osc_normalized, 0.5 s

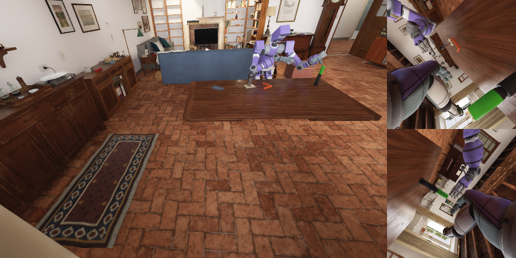R 472 132 993, 97 23 -7, -23 97 2, 26, tips 15 19 125, 15 75 125, 6 44 74, -10 40 66. L 519 385 990, 98 -16 -14, 18 98 13, 80, tips 15 1 124, 21 -94 126, 4 -94 125, -13 -95 121. Base. Camera 2589 -886 1571, -80 -9 -59, -7 100 -5

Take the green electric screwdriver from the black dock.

[0.000, 0.000, 0.000, 0.000, 0.000, 0.000, 0.47, 0.000, 0.000, 0.000, 0.000, 0.000, 0.000, 0.000, 0.000, 0.000, 0.000, 0.000, 0.000, 0.000, 0.000, 0.000, 0.000, 0.000, 0.000, -0.67, 0.000, 0.000, 0.000, 0.000, 0.000, 0.000, 0.000, 0.000, 0.000, 0.000, 0.000, 0.000, -0.026, 0.238, -0.001]
